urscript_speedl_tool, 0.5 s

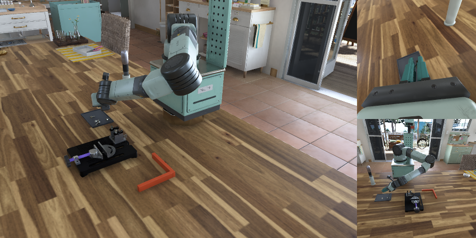R -334 543 1146, -36 56 75, 92 6 39, 11. Camera 613, 0 47 88, 100 -1 0

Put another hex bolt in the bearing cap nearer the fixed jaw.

speedl(in_tool([-0.050, 0.022, -0.145, -0.10, -0.68, 0.76]), a=5)
rq_move(255)
